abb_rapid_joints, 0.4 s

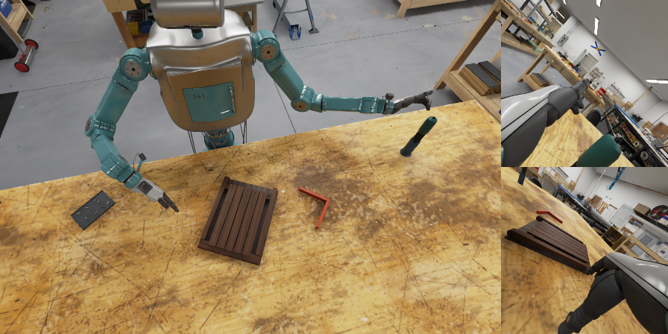R joints 26 47 -18 111 68 -60 -14, 501 -227 87, 8 21 -98, 74 65 20, 70, tips 15 -12 123, 15 102 125, 7 44 74. L joints 18 29 55 77 -35 -23 131, 379 840 201, 81 58 -3, 58 -81 0, 0, tips 65 -95 80, 23 -80 105, 5 -84 111. Torso joints 254. Base. Camera 970 23 961, -54 8 -84, 19 98 -3
T_ROB_R: MoveAbsJ [26.3,46.7,-18.0,110.6,68.1,-60.5,-13.6], vmax, fine, tool0;
T_ROB_R: g_MoveTo 69.9;
T_ROB_R: Set_thumb [15.3,-12.1,123.1];
T_ROB_R: Set_index [15.1,101.7,125.0];
T_ROB_R: Set_middle [6.6,43.9,74.2];
T_ROB_L: MoveAbsJ [18.2,29.3,54.8,76.9,-34.8,-23.1,131.1], vmax, fine, tool0;
T_ROB_L: g_MoveTo 0.0;
T_ROB_L: Set_thumb [64.9,-95.4,79.7];
T_ROB_L: Set_index [23.0,-80.3,105.0];
T_ROB_L: Set_middle [4.5,-83.8,111.4];
Set_torso [253.8];
Set_base [0.0,0.0,0.0];

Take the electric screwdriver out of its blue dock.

T_ROB_R: MoveAbsJ [26.4,46.8,-18.0,110.6,68.2,-60.6,-13.7], vmax, fine, tool0;
T_ROB_R: g_MoveTo 70.1;
T_ROB_R: Set_thumb [14.7,-12.4,122.5];
T_ROB_R: Set_index [15.8,105.2,123.7];
T_ROB_R: Set_middle [6.6,43.9,74.3];
T_ROB_L: MoveAbsJ [33.8,27.3,59.5,66.3,-54.7,-15.7,135.6], vmax, fine, tool0;
T_ROB_L: Set_thumb [65.3,-95.7,79.6];
T_ROB_L: Set_index [23.1,-80.4,105.0];
T_ROB_L: Set_middle [4.4,-83.9,111.5];
